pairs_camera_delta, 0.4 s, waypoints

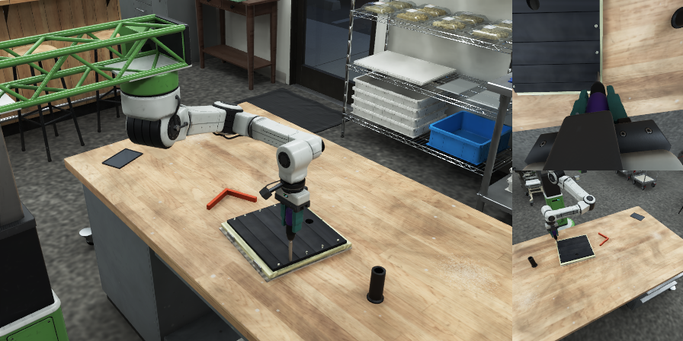R 102 155 1576, 1 87 49, 64 38 -67, 35. Base. Camera 1077, -1 -87 -49

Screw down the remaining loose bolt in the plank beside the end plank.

position x=-1 y=-3 z=-1 rotation rx=+0.1 ry=+0.1 rz=+0.1 grip=-35
